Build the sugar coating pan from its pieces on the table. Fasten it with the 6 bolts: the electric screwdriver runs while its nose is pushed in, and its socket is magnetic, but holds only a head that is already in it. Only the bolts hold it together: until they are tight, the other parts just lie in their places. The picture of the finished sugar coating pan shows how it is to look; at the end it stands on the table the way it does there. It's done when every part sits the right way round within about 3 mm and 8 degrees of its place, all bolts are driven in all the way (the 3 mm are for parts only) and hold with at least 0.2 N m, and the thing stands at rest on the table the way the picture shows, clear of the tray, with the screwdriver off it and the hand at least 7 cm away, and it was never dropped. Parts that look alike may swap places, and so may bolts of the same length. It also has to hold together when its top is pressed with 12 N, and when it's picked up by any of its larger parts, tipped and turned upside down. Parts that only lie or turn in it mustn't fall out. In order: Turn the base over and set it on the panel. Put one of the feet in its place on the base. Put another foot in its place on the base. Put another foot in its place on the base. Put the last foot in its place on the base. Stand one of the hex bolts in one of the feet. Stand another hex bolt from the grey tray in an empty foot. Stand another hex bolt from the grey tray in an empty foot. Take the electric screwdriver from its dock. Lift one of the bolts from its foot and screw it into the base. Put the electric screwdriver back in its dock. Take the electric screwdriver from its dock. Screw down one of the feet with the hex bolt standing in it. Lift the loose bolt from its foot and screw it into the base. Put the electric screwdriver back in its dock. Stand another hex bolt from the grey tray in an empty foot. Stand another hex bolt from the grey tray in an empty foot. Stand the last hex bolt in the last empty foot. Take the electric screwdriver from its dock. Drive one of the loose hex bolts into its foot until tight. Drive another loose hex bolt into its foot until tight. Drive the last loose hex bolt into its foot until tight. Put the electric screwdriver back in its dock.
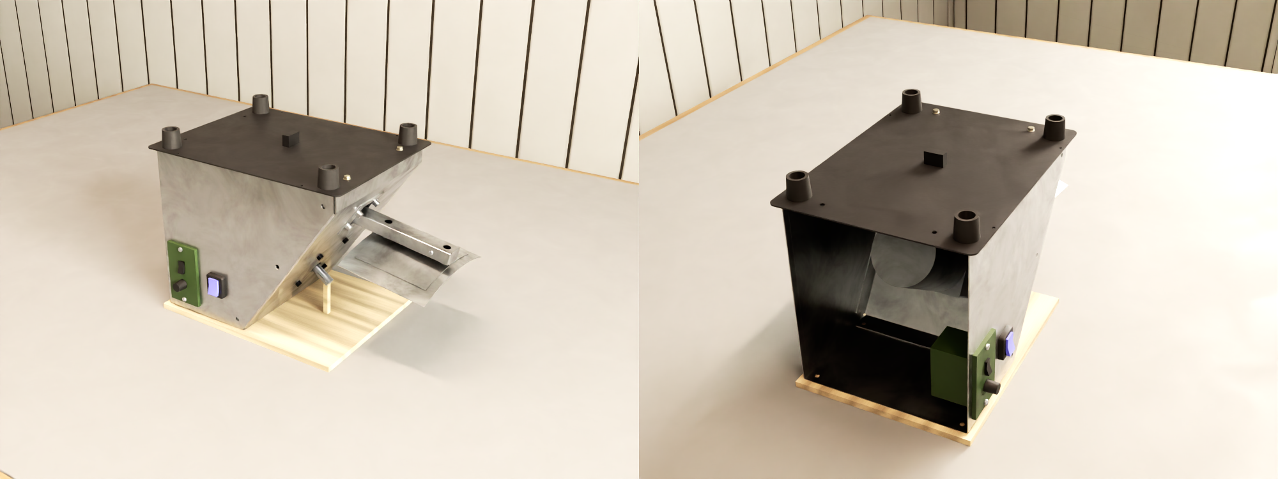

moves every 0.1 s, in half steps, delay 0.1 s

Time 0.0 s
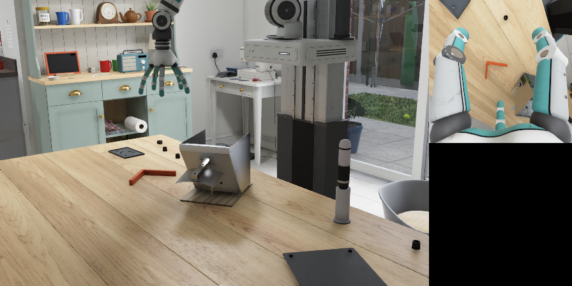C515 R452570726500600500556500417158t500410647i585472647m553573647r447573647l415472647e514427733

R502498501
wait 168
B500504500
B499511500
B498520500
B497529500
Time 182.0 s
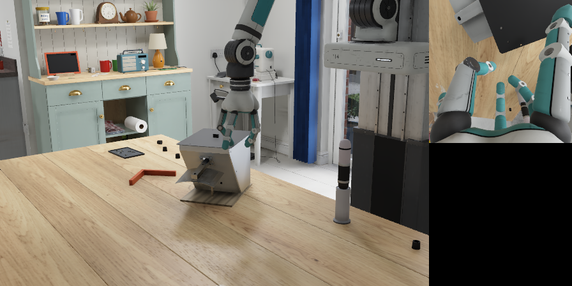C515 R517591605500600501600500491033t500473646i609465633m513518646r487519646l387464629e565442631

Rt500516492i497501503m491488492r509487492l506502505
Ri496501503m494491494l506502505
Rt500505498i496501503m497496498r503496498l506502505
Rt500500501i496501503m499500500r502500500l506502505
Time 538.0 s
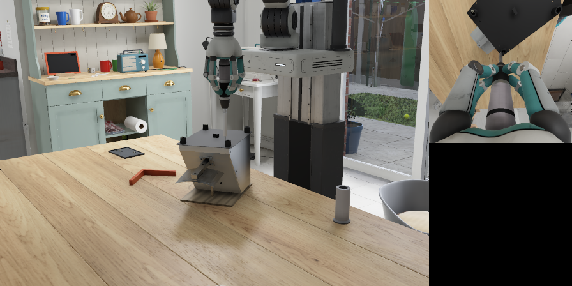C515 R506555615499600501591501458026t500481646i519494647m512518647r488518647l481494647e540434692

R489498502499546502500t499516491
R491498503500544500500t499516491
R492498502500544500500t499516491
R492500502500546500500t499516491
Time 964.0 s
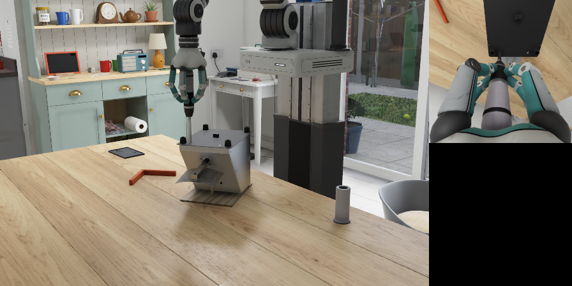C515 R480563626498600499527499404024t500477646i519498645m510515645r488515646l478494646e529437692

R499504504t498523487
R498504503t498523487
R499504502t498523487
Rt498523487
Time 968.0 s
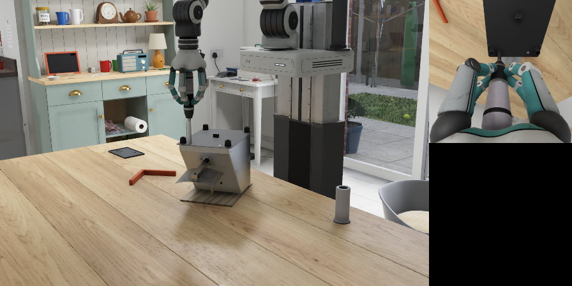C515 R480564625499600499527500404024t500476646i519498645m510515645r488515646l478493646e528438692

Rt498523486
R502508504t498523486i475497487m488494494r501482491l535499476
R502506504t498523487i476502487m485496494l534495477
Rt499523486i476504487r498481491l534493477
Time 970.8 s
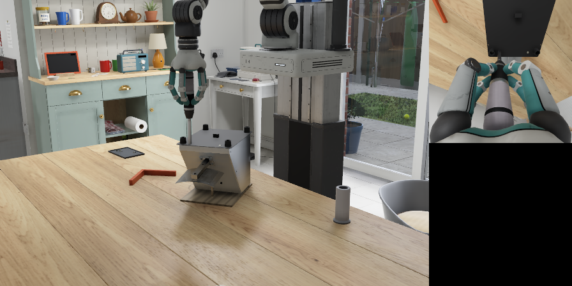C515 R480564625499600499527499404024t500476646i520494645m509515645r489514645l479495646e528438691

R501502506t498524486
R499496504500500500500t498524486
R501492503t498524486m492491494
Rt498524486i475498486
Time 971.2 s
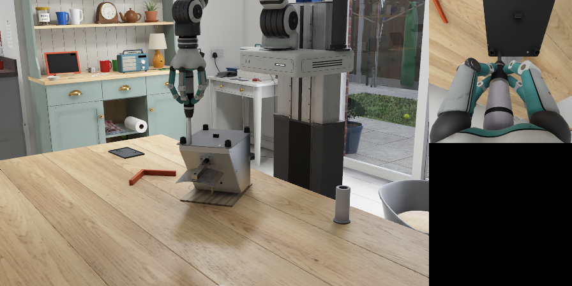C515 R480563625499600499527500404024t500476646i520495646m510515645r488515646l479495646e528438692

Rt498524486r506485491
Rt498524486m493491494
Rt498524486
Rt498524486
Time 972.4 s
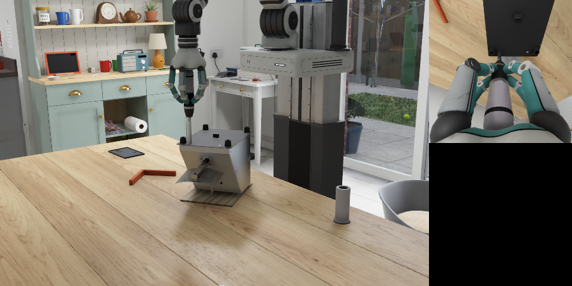C515 R480563625499600499527500404024t500476646i520494646m510515645r488515646l479495646e528438692

Rt498524486
Rt498524486r506485492
Rt498524486
Rt498524486i474498485
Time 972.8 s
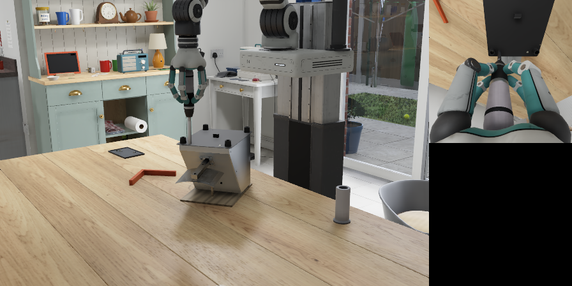C515 R480563625499600499527500404024t500476646i520494646m510515645r489515646l479495646e528438692

Rt498524486
Rt498524486
Rt498524486
Rt498524486
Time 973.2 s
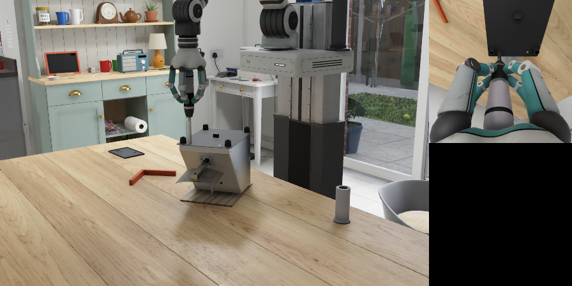C515 R480563625499600499527500404024t500476646i520494646m510515645r489515646l479495646e528438692

Rt498524486
Rt498524486m494490494
Rt498524486
Rt498524486
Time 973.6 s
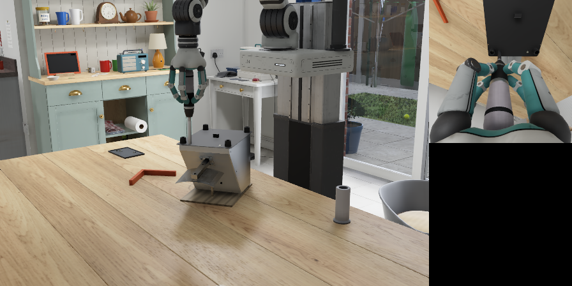C515 R480563625499600499527500404024t500476646i520494646m510515645r489515646l479495646e528438692

Rt498524486
Rt498524486
Rt498524486
Rt498524486r505486492
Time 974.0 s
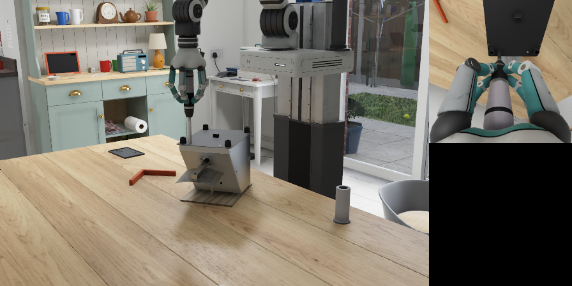C515 R480563625499600499527500404024t500476646i520494646m510515645r489515646l479495646e528438692

Rt498524486
Rt498524486
Rt498524486m495489494
Rt498524486i473499485
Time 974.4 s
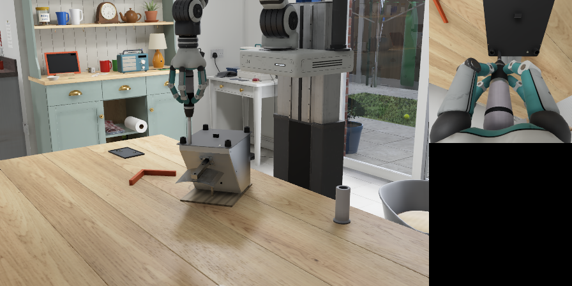C515 R480563625499600499527500404024t500476646i520494646m510515645r489515646l479495646e528438692

Rt498524486
Rt498524486
R499496504t498524486
R499490504t498524486
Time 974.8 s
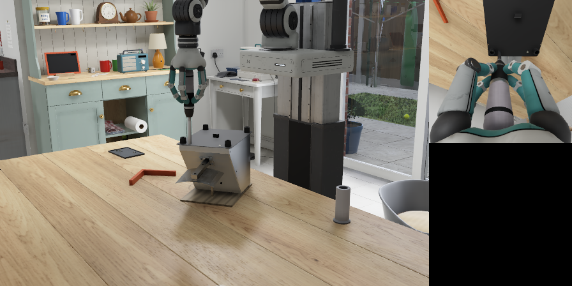C515 R480563625499600499527500404024t500476646i520494646m511515645r489515646l479495646e528438692

R501478503t498524486
R501462503t498524486
R502452504t498524486l534497479
R506444502t498524486
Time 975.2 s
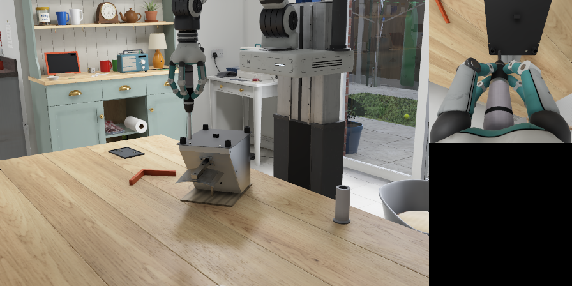C515 R480556626499600499527499404024t500476646i520494646m511515645r489515646l479495646e530436695

R522448493500498500500t498524486
R553466478500492500500t498524486
R580486468500488500500t498524486
R592496464500486500500t498524486
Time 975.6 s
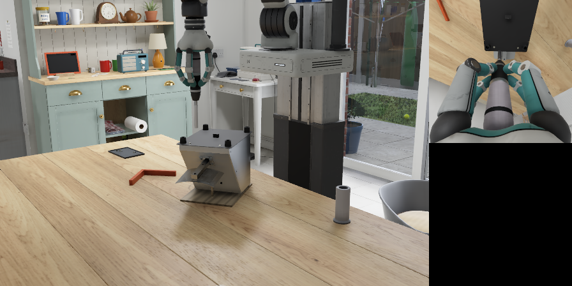C515 R488550622499600499531500405024t500476646i520494646m511515645r489515646l479495646e534433697

R594498465501486498500t498524486
R591498465501484498500t498524486
R590500467500480500500t498524486
R589506469498480499500t498524486i473499484
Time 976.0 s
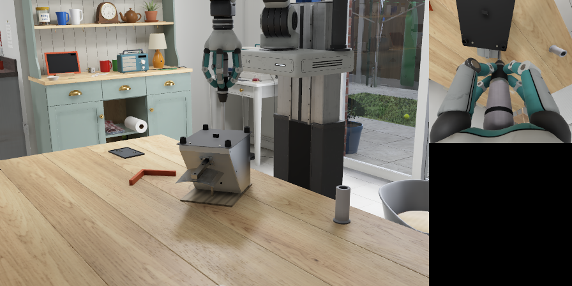C515 R508550614499600500542500409024t500476646i520494646m511515645r489515646l479494646e541433694

R587512468498480499500t498524486
R586518469498478499500t498524486
R589520469500476500500t498524486
R590524467500476500500t498524486
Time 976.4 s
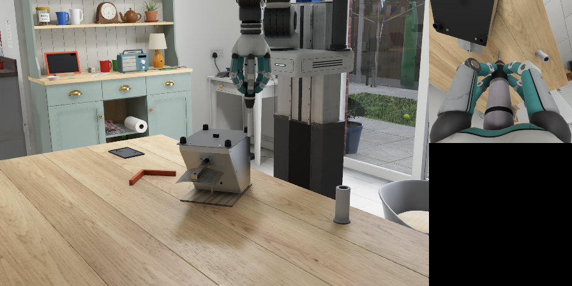C515 R529555605499600500558500418024t500476646i520494646m511515645r489515646l479494646e549434688

R589528466498478499500t498524486
R587532468498478499500t498524486m495489494
R587532468498478499500t498524486
R585530468499478497500t498524486
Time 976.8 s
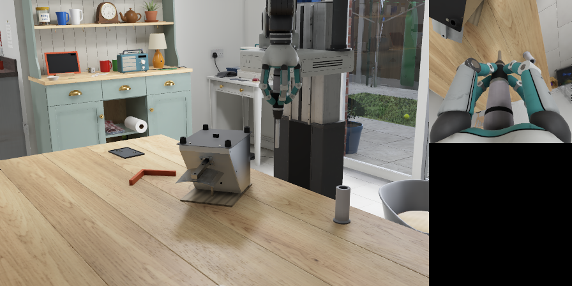C515 R546561598499600499569500428024t500476646i520494646m511515645r489515646l479494646e553438683

R583528467498478499500t498524486
R581530466500480500500t498524486
R582530464500482500500t498524486
R584528465498482499500t498524486
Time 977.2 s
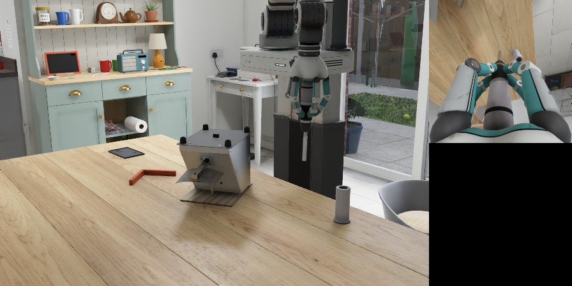C515 R567569589499600500581501441024t500476646i520494646m511515645r489515646l479494646e562447672

R585526468498484499500t498524486
R585526471498486499500t498524486
R576528477498488499500t498524486r506487493
R552528484t498524486
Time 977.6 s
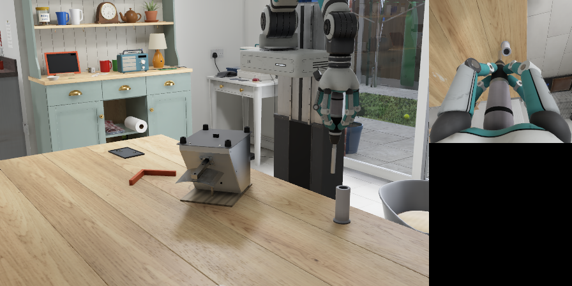C515 R583575582499600499586500449024t500476646i520494646m511515645r488514646l480494646e569453667

R526522494498498499500t498524486
R513512499t498524486
Rt498524486
R502498504t498524486
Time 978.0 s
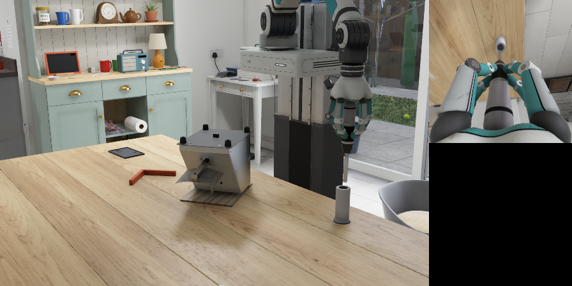C515 R589580581500600499587500451024t500476646i520494646m511515645r489514646l480494646e573458664

R501496503t498524486
Rt498524486
Rt498524486
Rt498524486
Rt498524486i472499484m495488494
Rt498524486
Rt498524486
Rt498524486
Rt498524486
Rt498524486
Rt498524486
Rt498524486
Rt498524486
Rt498524486
Rt498524486
Rt498524486
Rt498524486
Rt498524486m495488493
Rt498524486
Rt498524486
Rt498524486
Rt498524486
Rt498524486
Rt498524486
Rt498524486r506488493
Rt498524486
Rt498524486
Rt498524486
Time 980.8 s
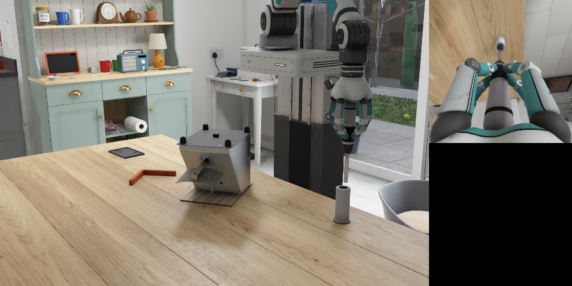C515 R589580581500600499587499451024t500476646i520494646m511514646r489515646l480494646e573458664

Rt498524486
Rt498524486
Rt498524486
Rt498524486
Rt498524486
Rt498524486
Rt498524486
Rt498524486
Rt498524486
Rt498524486
Rt498524486
R496508509500498500500t498524486
R492524516501498498500t498524486
R492538516t498524486
R496544509t498524485
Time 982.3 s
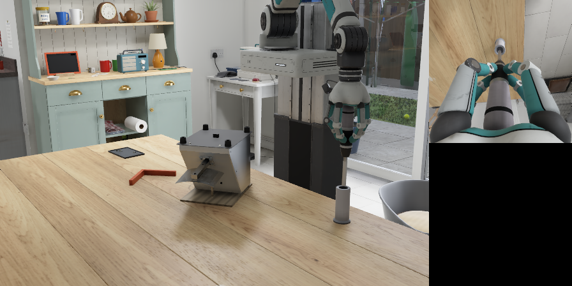C515 R587584582501600499588499452024t500476646i520494646m511514646r489515646l480494646e572459663

R501546506t498524485
R503544502t498524486
R503544502t498524486
R501544503t498524486
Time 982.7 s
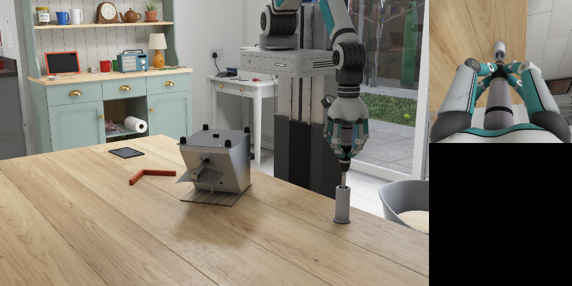C515 R588595583501600499588499452024t500476646i520494646m511514646r489515646l480494646e573464660

R501542503t498524486
R501536503t498524486
R501526503t498524486
R499514502t498524486
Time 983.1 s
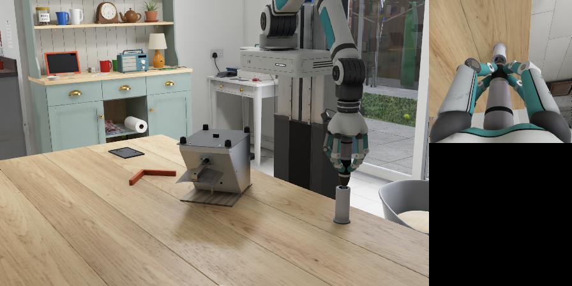C515 R588605583501600500588499452024t500476646i520494646m511514646r489515646l480494646e574470656

R499508502t498524486
R499506502t498524486
R499502502t498524486
R501498503t498524485
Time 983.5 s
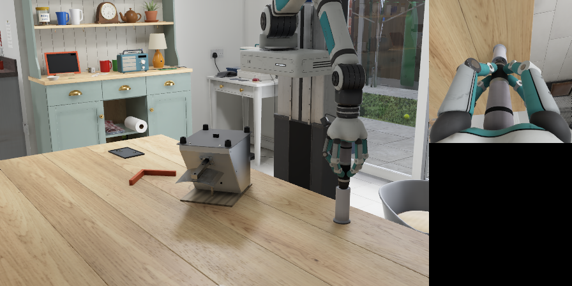C515 R587607583501600500588499452024t500476646i520494646m511514646r489514646l480494646e574473655

Rt498524485i472499483
Rt498524486
Rt498524486
Rt498524486
Rt498524485
Rt498524485
Rt498524485
Rt498524486
R499498502t498524486
R499502502t499519490i479504489m496491495r504491495l525503485
Rt500507497i492500497m499497498r501497498l509500496
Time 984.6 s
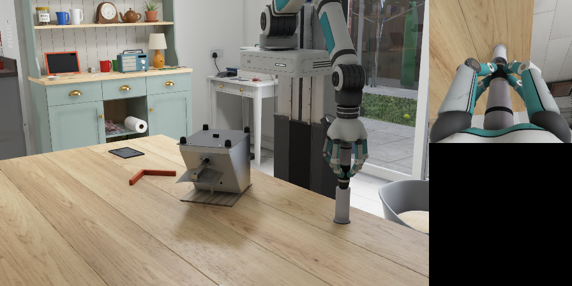C515 R587608583501600500588499452024t500476646i520494646m511514646r489514646l480494646e574473655

Rt500499500i500499500m500501500r499500500l500499500
R502498501i500499500l500499500
Rt500499500i500499500m501500500r499500500l500499500
Ri500499499m501500499r500501499l500499499
